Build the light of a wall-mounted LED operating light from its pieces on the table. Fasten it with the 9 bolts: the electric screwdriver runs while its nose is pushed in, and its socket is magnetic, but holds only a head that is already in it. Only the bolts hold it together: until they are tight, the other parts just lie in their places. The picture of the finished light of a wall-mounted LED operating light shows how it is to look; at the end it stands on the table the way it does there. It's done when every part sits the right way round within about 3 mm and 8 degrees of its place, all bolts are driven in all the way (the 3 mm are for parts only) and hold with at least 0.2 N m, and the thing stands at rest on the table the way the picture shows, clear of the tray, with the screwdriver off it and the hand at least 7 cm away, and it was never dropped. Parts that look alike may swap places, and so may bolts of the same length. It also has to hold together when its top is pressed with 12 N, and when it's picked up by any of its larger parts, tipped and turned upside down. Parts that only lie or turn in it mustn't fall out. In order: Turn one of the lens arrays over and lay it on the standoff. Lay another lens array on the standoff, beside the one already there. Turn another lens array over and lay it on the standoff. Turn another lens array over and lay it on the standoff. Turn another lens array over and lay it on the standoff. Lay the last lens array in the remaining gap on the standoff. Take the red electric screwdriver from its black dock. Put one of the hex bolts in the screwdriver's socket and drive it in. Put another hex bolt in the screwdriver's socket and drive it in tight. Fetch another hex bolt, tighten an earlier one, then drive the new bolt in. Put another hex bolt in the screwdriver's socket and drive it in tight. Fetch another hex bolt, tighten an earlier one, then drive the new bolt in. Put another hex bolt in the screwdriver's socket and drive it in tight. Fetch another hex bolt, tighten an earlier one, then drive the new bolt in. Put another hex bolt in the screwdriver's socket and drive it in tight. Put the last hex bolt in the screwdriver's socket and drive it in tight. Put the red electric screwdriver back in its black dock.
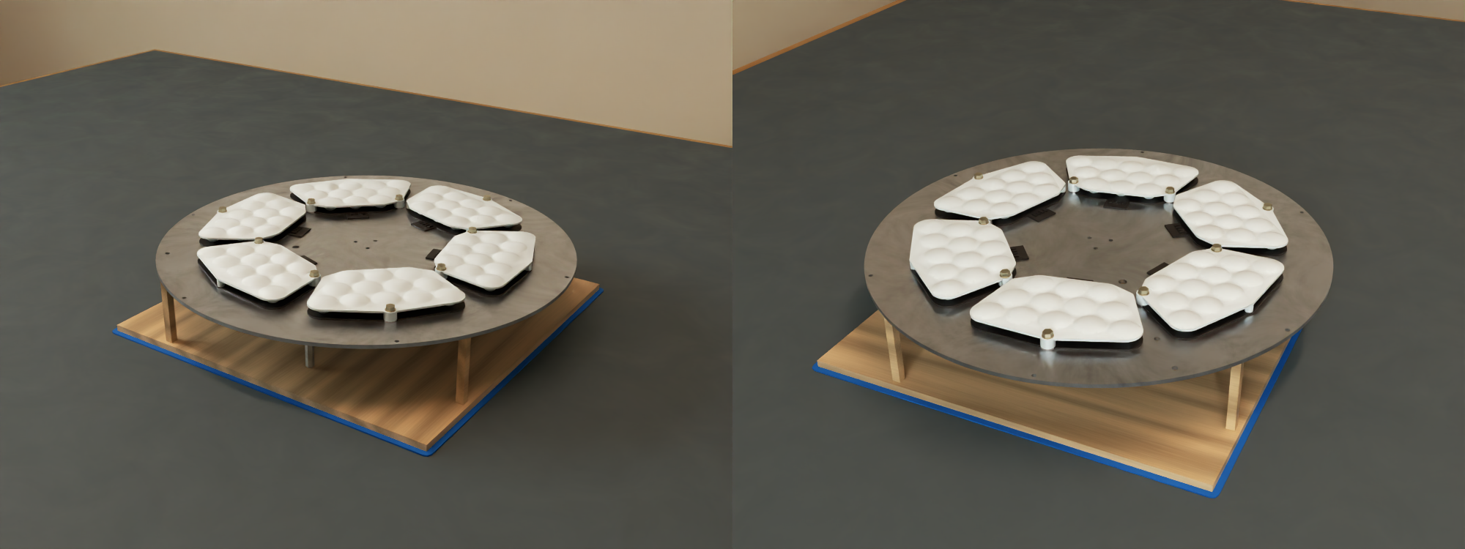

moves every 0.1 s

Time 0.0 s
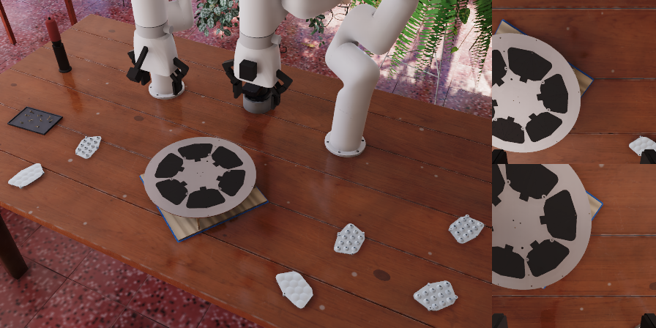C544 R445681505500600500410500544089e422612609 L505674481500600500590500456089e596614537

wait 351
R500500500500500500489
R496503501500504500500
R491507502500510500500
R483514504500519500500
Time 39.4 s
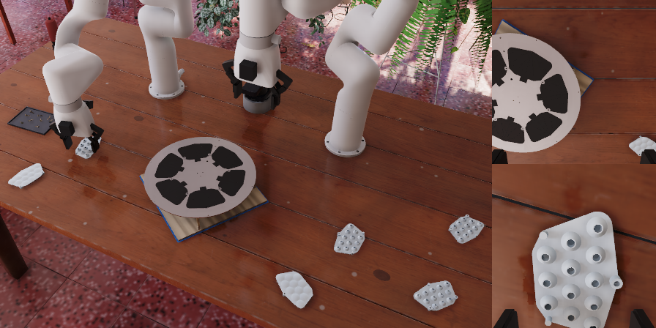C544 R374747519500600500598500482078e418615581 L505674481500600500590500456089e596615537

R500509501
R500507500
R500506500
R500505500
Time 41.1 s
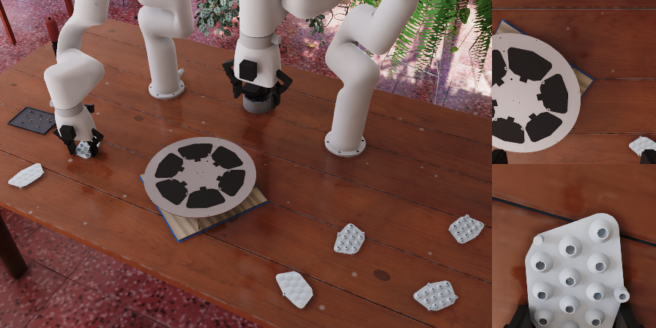C544 R374750519500600500598500482062e418616577 L505674481500600500590500456089e596615537

R500504501500500500490
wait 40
R501503501 L500500500500500500491
R501497500 L498501499501497502500
R503488499499502499500 L495503498503494505500
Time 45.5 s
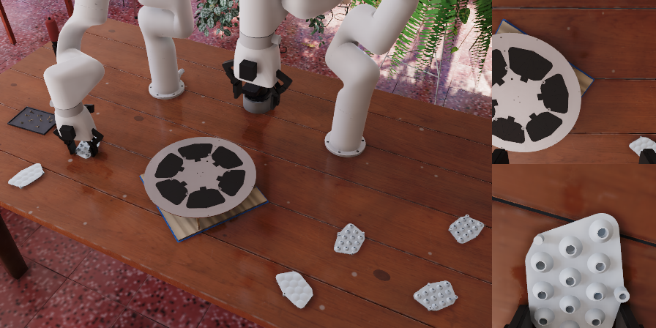C544 R374750519500600500598500482061e418616578 L504674481499600500590501457085e596615537

R510473493497507495500 L492505495506488510500
R519464488496514489500 L488507493509483514500
R529464483495520483500 L485508491512481517500
R535469480495524478500 L484509492514480517500
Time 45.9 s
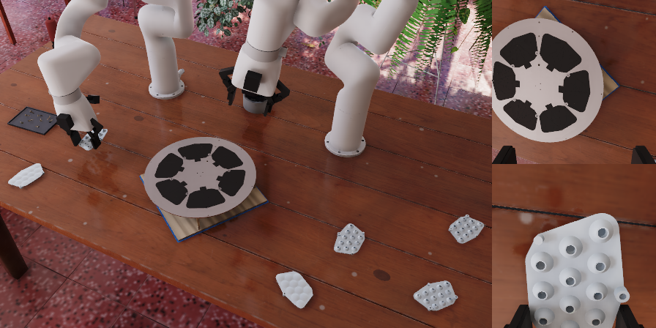C544 R382737515513599493592485464061e420613588 L499677478480597510595522479080e597615537

R538473477496525476500 L485508491516479517500
R538476476497525475500 L484508491518480517500
R539478476499524473500 L484509490520480516500
R538478477501523472500 L484509491520482515500
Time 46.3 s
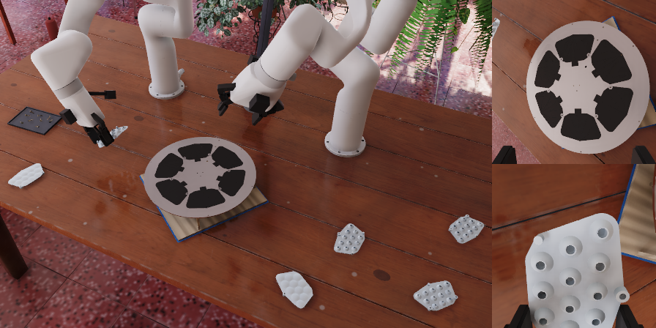C544 R398727505542588479562455436061e421613590 L493680474453585524588544516080e597615534

R539479477503522471500 L485509491521483514500
R540479477505522470500 L485510491523483514500
R538480477506519470500 L485509492524485513500
R536479476507517470500 L484509492525486512500
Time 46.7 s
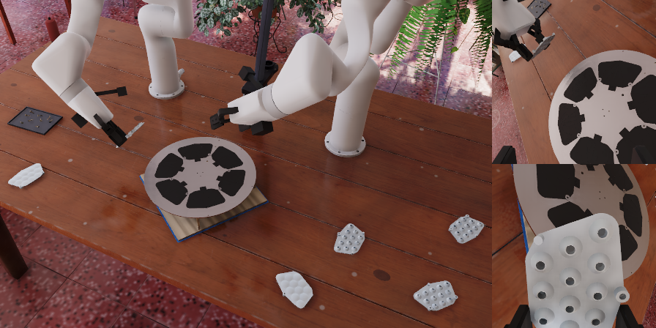C544 R415718496567567467517444419061e421613587 L486685471431564535571548552080e592613528

R537480477509516469500 L484508492526488512500
R538479476510515468500 L484509491527489512500
R539481477511512468500 L484508490528490512500
R540481475511510467500 L484507491529492511500
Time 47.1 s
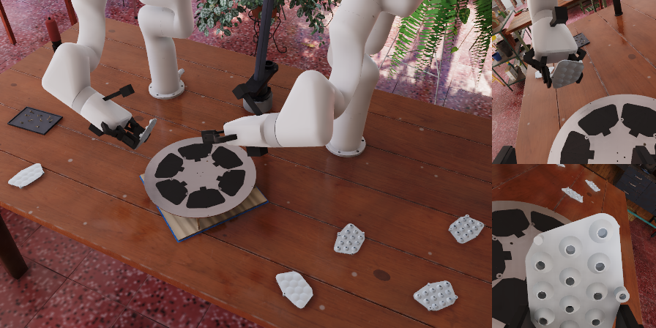C544 R431710486583539459476459412061e419615580 L480688467417536542553532578080e578612520

R542481473512508467500 L482507492529494511500
R541482473512506469500e502511473 L478505494528496511500
R539485476510503474500 L475506500523498509500
R536489479507502480500 L473503504516499507500
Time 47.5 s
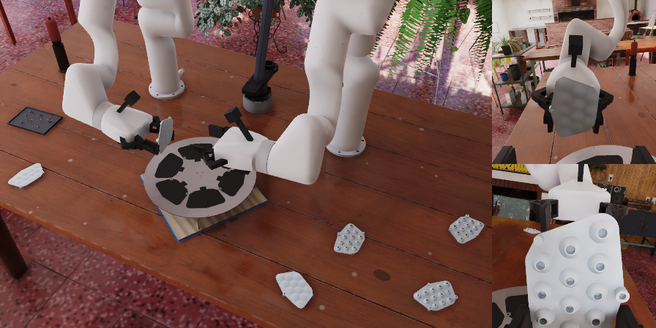C544 R448702475590508456457490410061e420619570 L471691465411507544545506589080e556616511

R527494485504501488500 L478503506509500504500
R518499491502501495500 L486502506
R506500496 L494500503
hold
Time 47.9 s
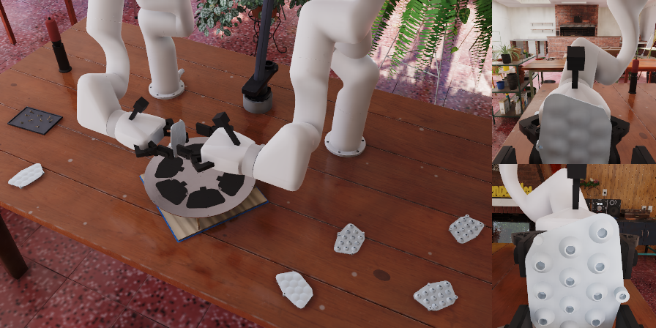C544 R456701471590500456456498410061e421621566 L464691467411500545545500589080e551618510

R500500500 L500500500
hold
hold
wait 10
L497500501
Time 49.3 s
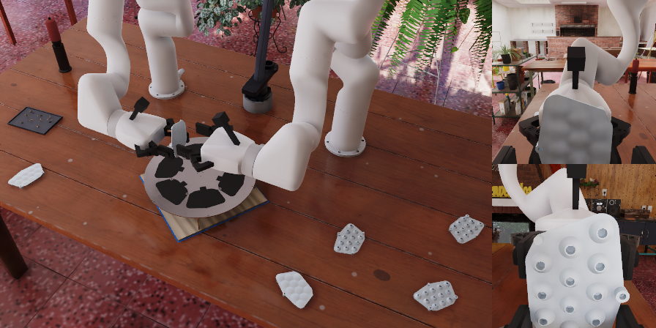C544 R456701471589500455455498411061e421621567 L464691467410500545545500590080e551618510

L492500504
L489500506
L489499505
L492499503
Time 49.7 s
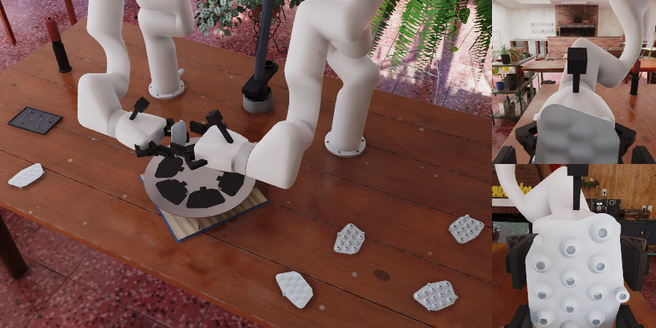C544 R456701471589500455455498411061e421621567 L460691468411500545545500589080e550618510

L494500503
L497500502
L498500501
hold
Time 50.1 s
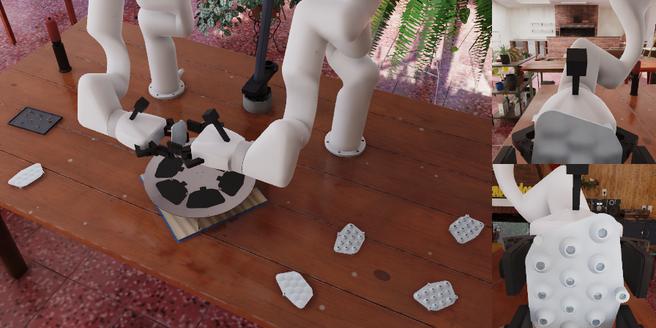C544 R456701471589500455455498411061e421621567 L458691469411500545545500589080e550618511

L500500500
L500500500500500501482
hold
L500500500500500500500
hold
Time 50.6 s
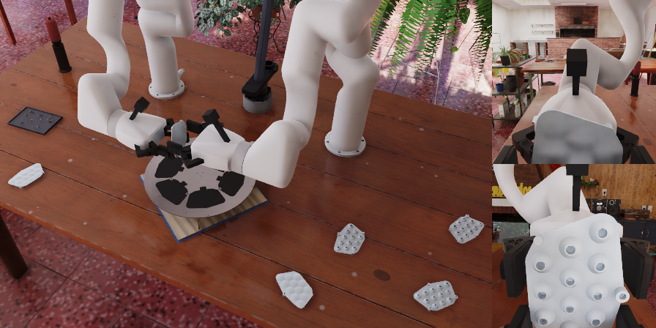C544 R456701471589500455455498411061e421621567 L458691469411500545545500589079e549619511

hold
hold
hold
L500500500500500500496
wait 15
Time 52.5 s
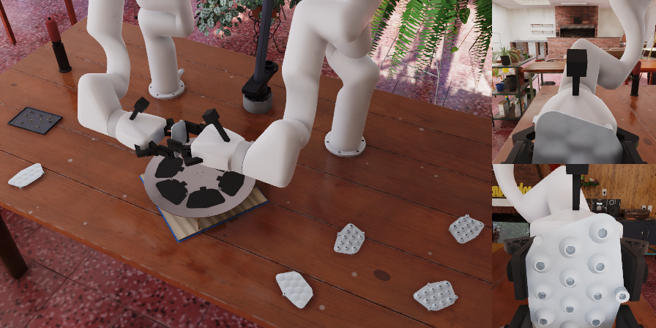C544 R456701471589500455455498411061e421621567 L458691469411500545545501589066e549618511

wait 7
R500500500500500500517
hold
hold
hold
hold
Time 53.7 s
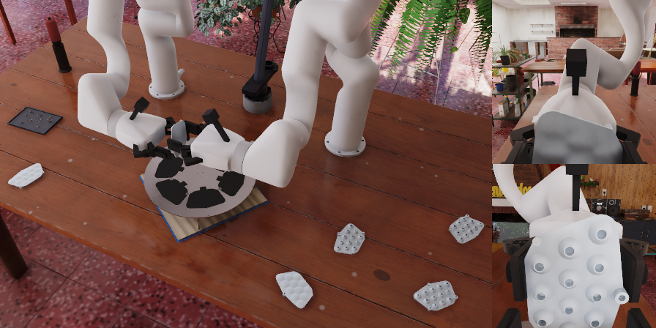C544 R456701471589500455455498411079e421621567 L458691470411500545545500589066e549618511

hold
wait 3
R495500503 L506500497
R487500506 L513501493500500499500
R473503510499500504500 L517508489499499490500
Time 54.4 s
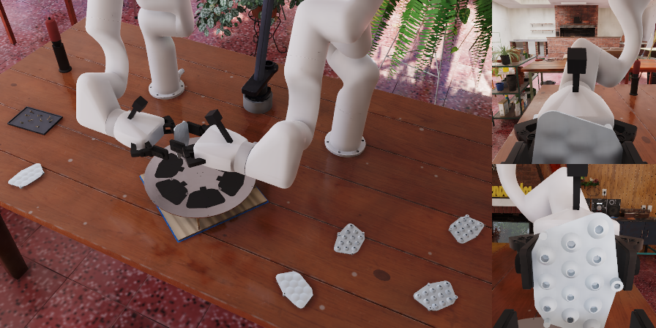C544 R454701472589501455455498411078e420620567 L461691468410500544544500590066e550618510

R463508513497499510500 L515517491499500478500
R454512513496499516500 L510523492498498469500
R452515511495498521500 L505525493497497465500
R449516509494496524500 L502524494495495464500
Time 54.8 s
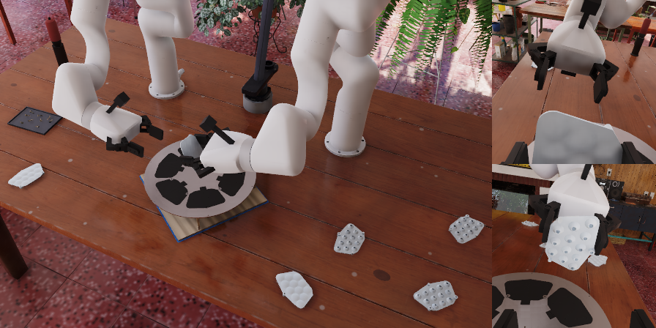C544 R436706477588517456458483411078e417619571 L465701465417536542539484591066e557615514

R451518508495495525500 L502524494495493465500
R450517508495494526500 L502523494494492465500
R451516510496493526500 L502524495493491466500
R451516510496492525500 L502523494492489467500
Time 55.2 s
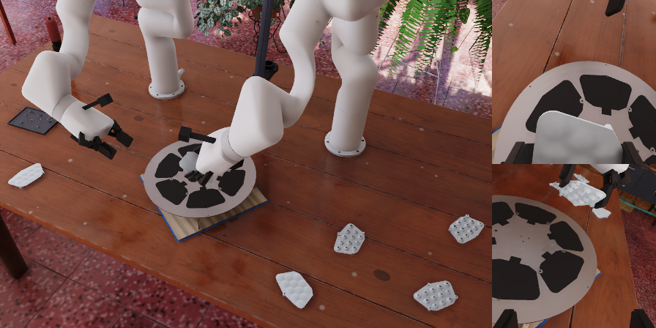C544 R415713481580545460476464410078e416619572 L467711462441575530518476595066e558614518

R449517509496490526500 L502525494491488467500
R450520509497489526500 L503526495489488467500e473507510
R451519508498488525500 L503527496488487468500
R450520508499487525500 L503531496489488472500
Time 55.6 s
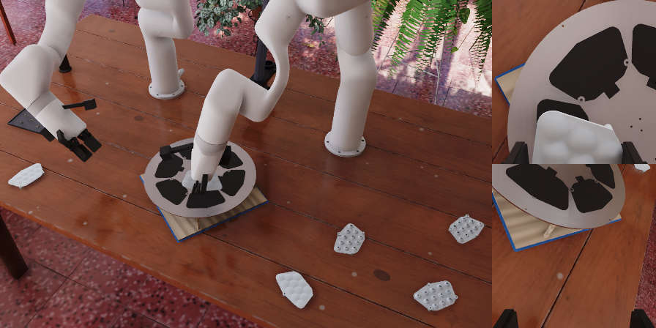C544 R393721485564570468506455411078e414620571 L468721459479597510491488599066e548617522

R451519508500487524500 L504535495491491478500
R450520508501486524500e500507486 L503532498494495486500
R450520507502485524500 L500520500497498495500
R451520506503484523500 L500509499499499499500
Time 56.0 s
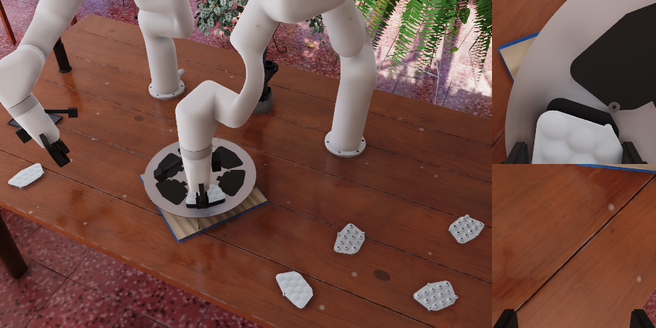C544 R374728488544587478534461415078e413623566 L469733458500600500481500598066e536623524

R451520508504484522500
R453521509505484521500
R455521508505484520500
R459522507506485518500
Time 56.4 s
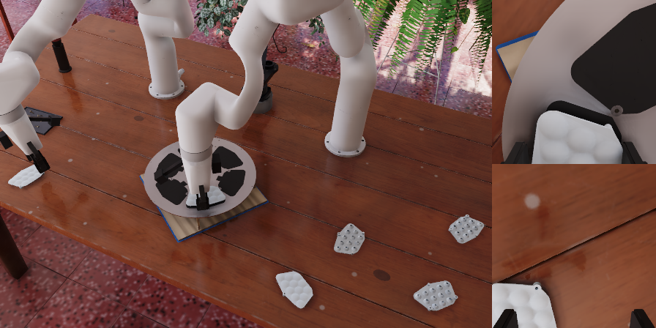C544 R353736491518598491564481425078e411627559 L469734458500600500480500598066e536623524

R465522506506487515500
R477520503504491510500
R488516502502496505500
R496510500501499502500
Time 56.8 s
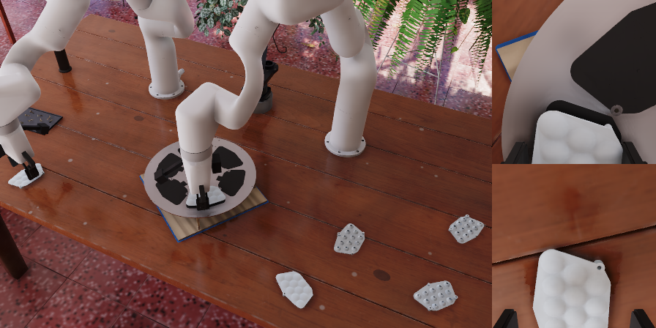C544 R339745494501600499577499436078e409633553 L469734458500600500480500598066e536623524

hold
hold
hold
hold
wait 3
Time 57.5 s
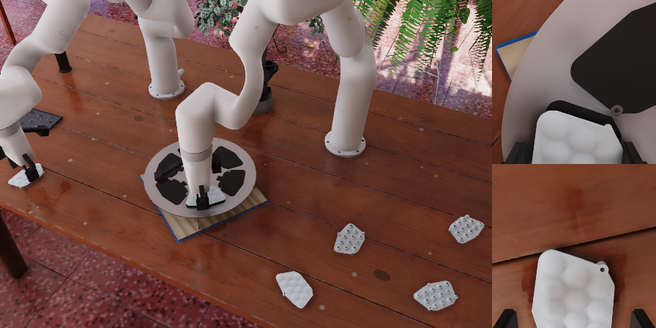C544 R339747493500600500577500436078e410633553 L469734458500600500480500598066e536623524

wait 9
R500505500 L499501501
R500510501 L499502502
R500512501 L499502502
R499507500 L499502501
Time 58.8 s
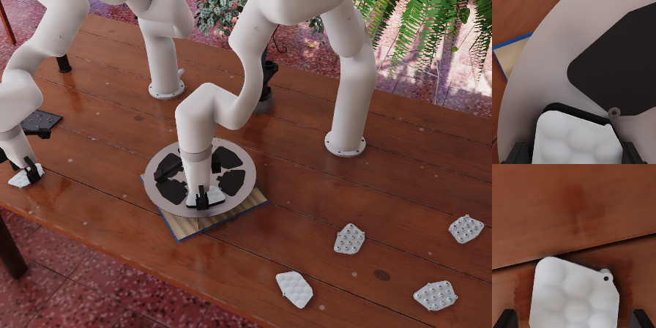C544 R339750494500600500577500436078e409635552 L469735459500600500480500598066e535623524

R500503499 L499502500
R501501500 L500502500
L500502499500500501500
R500500500
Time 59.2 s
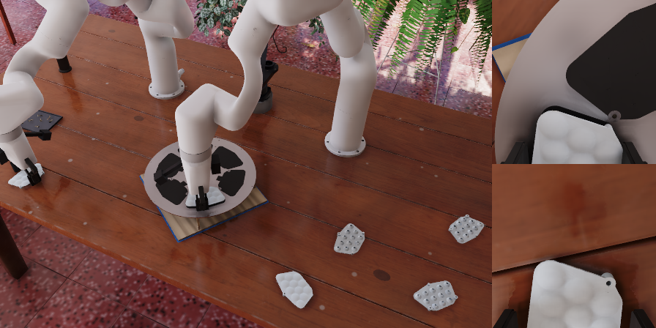C544 R339751494500600500577500436078e409635551 L469735459500600500480500598066e535624524

L500501500
hold
R500501501500500500481
hold
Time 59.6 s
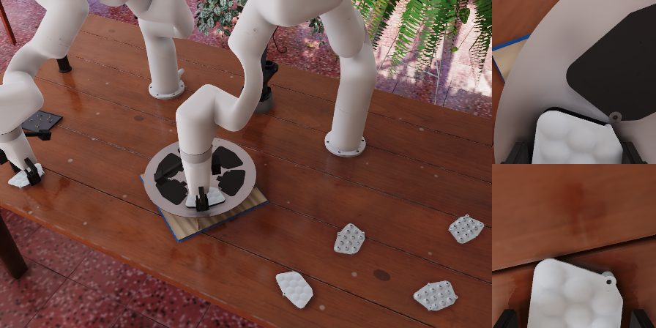C544 R339751494500600500577500436077e409635551 L469736459499600500480500598066e535624524

R500500500 L500501500
hold
hold
hold
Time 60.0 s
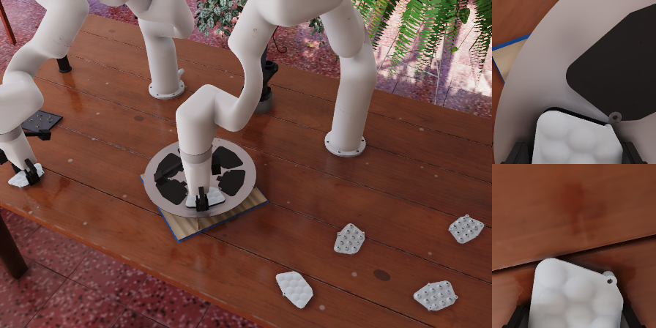C544 R339751494500600500577500436064e409635551 L469736459499600500480499598066e535624524

L500501500499500500514
L500501500499500500508
L500501500500500500500
hold
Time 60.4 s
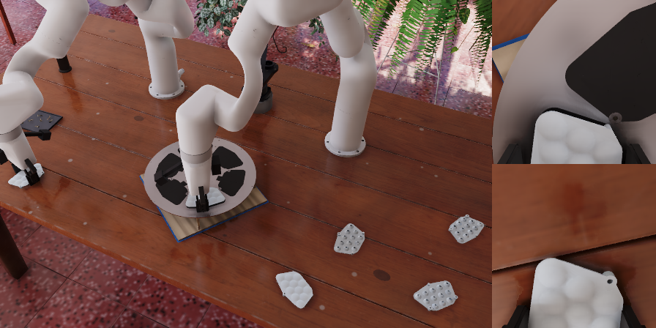C544 R339751494500600500577500436064e409635551 L469736459499600500480500598074e535624524

hold
hold
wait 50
R501496500 L501496500
R502488500500499500500 L503489499
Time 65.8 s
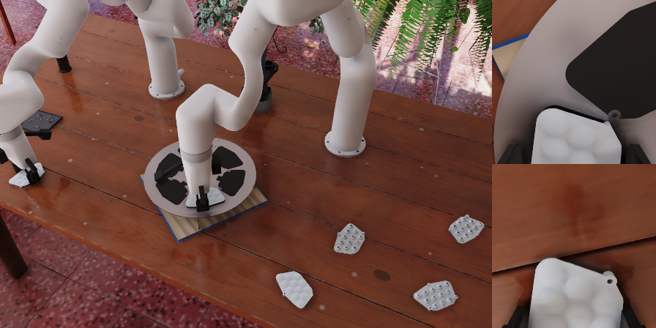C544 R339750494500600500577500436064e409635551 L469736459499600500480500598074e535624524

R511478495500495501500 L513485496500497500500
R527474491500489500500 L530486491500492500500
R543476487500484500500 L543491487500489500504e527486499
R549481488501483500500 L548496484500488500500
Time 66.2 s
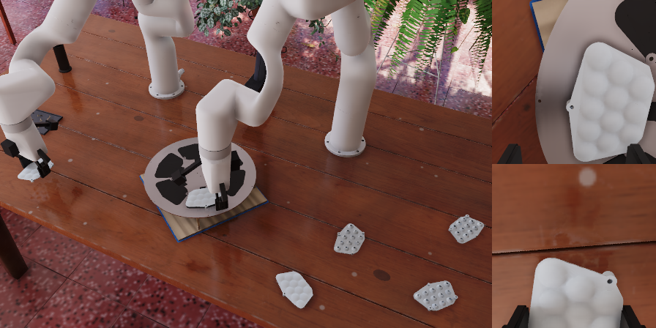C544 R352739490499600499587500451064e415628557 L483730454499600500469500595075e544619524

R552487488501482500500 L549502486500488499500
R554489487500480500500 L551504483500487499500
R552490487500481500500 L548506484500488500500
R553491488500481499500e516492511 L550507483500487500500
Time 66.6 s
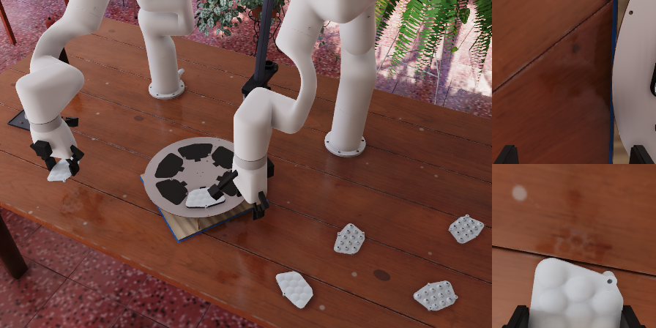C544 R375735485500600499597500477064e421622564 L504732447499600500451500587078e555615521

R554492487501480499500 L550507484500487500500
R550493488501481500500 L547507486500488500500
R551493486500481500500 L549507484500488500500
R553492485500480500500 L549508485500488500500
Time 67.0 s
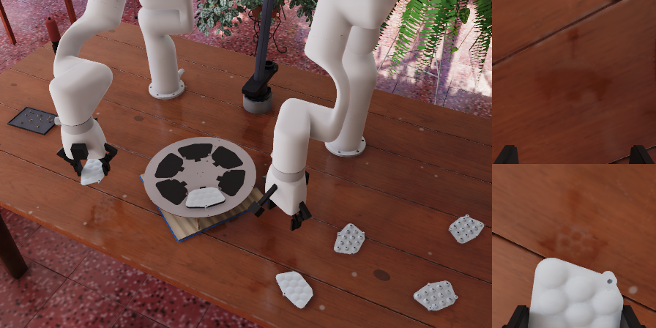C544 R398732479500600500600500507064e427620567 L525735441499600500437500577078e563613518

R553493487500481500500 L549509485500487499500e503500497
R552493486500481499500 L549508484500487499500
R553494487500480499500 L549508483500488500500
R553495488500480500500 L550510483500488500500
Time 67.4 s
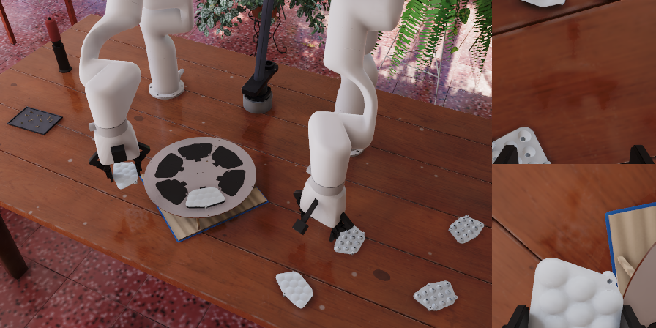C544 R420729474500600500593500536064e431620568 L547739434499600500423500564078e563614516

R552495488500481500500 L544513486500489500500
R552497487500481500500 L539516488500490500500
R551502488500482500500 L529517492500493499500
R548508488500483500500 L516514496499496499500
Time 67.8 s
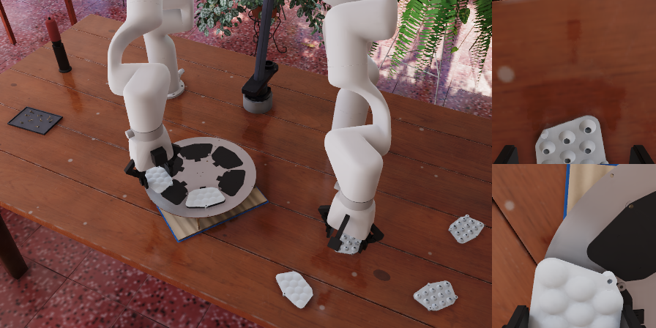C544 R440728469500600500582500557064e435622565 L561744430500600501416500554078e555617510

R535512491500488500500 L505509498
R517514495500494500500 L502504500
R504511497 L500501500500500500500
R501506500500499499500
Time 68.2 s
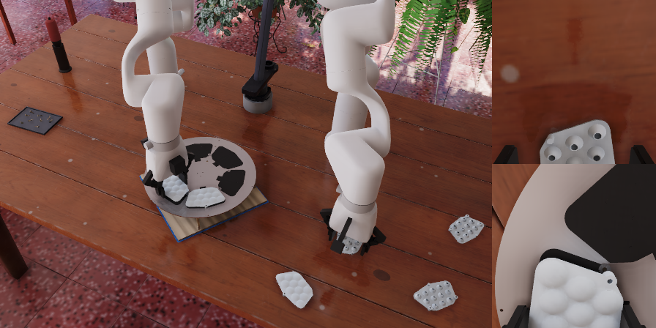C544 R450734467500600501575500567064e438625560 L562747430500600500415500553078e554618508

hold
hold
hold
hold
R500500500
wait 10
L500501500
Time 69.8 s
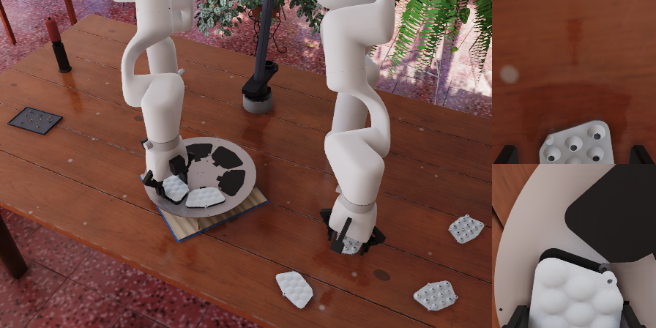C544 R450734467500600500574499567064e438625561 L562747430500600500415500553078e553618508

R499501500 L500504502
R499502500 L499507503
R499504501 L499508502
L500507500
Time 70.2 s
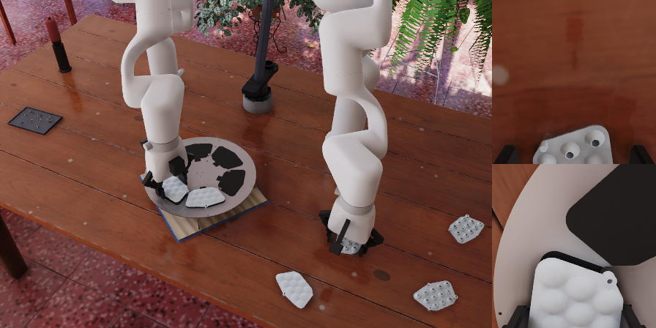C544 R449734467500600500574499567064e438625560 L562749430500600500415500553078e552619507

R500503500 L500505499
R500503500 L500504500
hold
R500501500 L501501500
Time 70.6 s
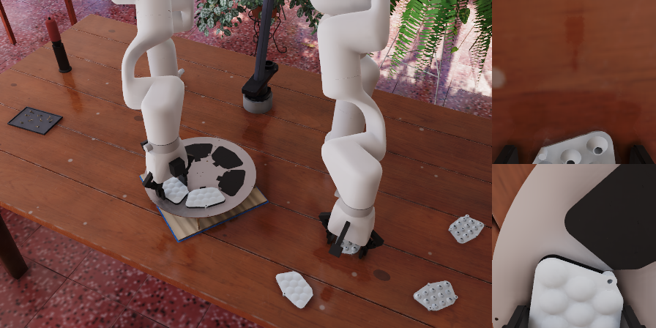C544 R449736467500600500574499567064e438625560 L562751430500600500415500553078e551620505

hold
L500501500
R500501500500500500514 L500501500500500500460
R500501500500500500510 L500500500500500500460
L500500500500500500460
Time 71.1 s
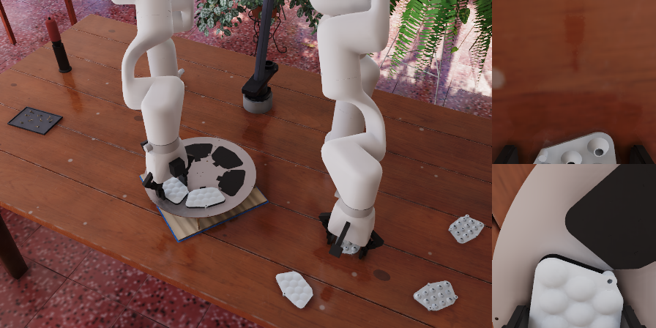C544 R449736467501600500574499567064e438625560 L562751430500600500415500553078e551620505

hold
L500501500500500500460
L500502500500500500460
L500503500500500500490
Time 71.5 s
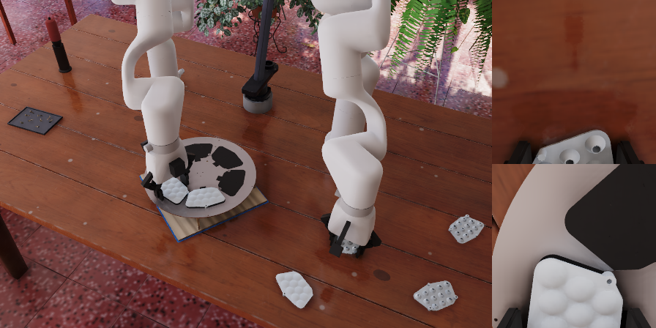C544 R449736467501600500574499567074e438625560 L562750430500600500415500553062e551619506

L500504500500500500490
L500504500500500500490
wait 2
L500504501
hold
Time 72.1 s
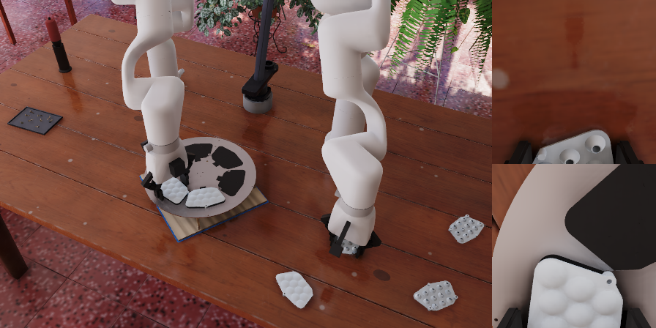C544 R449736467500600500574499567074e438625560 L562750430500600500415500553061e551619505

hold
hold
hold
hold
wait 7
